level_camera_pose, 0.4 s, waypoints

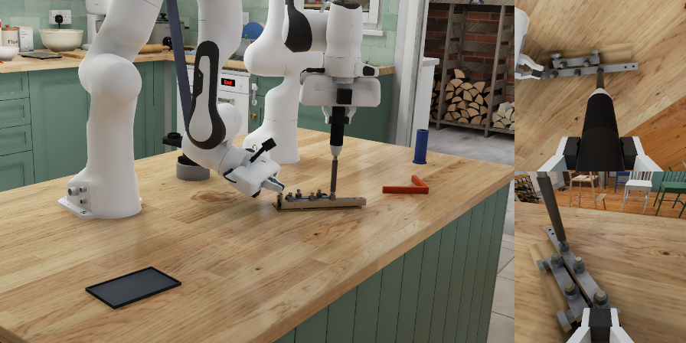R 72 477 1576, 88 33 -35, -37 1 -93, 0. L 214 295 1587, 0 100 0, 99 0 13, 33. Camera 1295, 1 27 96, 100 -3 0
R518619644588533465463501407000 L554574647500600500599500513033

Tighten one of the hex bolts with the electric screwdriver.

R518620644587534465463500407000 L554571647500600500599500513000
